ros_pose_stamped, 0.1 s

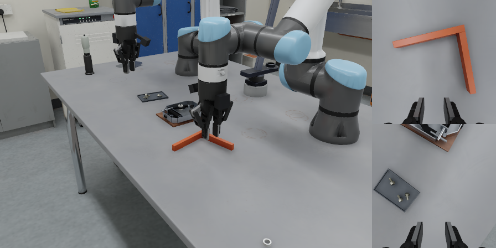R 498 -179 162, 0 -1 -100, 88 48 0, 32. L 478 306 88, -1 -1 -100, -100 1 1, 28. Camera 982 944 498, -50 -75 -44, -83 55 -1
right_pose: {position: {x: 0.4979, y: -0.1787, z: 0.1617}, orientation: {x: 0.509, y: 0.861, z: -0.002, w: 0.002}}
right_gripper: {position: 0.0316}
left_pose: {position: {x: 0.4778, y: 0.3058, z: 0.0877}, orientation: {x: 0.705, y: -0.709, z: 0.001, w: 0.007}}
left_gripper: {position: 0.0276}

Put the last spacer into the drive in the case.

right_pose: {position: {x: 0.4978, y: -0.1787, z: 0.1617}, orientation: {x: 0.509, y: 0.861, z: -0.003, w: 0.002}}
left_pose: {position: {x: 0.4930, y: 0.3520, z: 0.0850}, orientation: {x: 0.705, y: -0.709, z: 0.000, w: 0.003}}
left_gripper: {position: 0.0326}
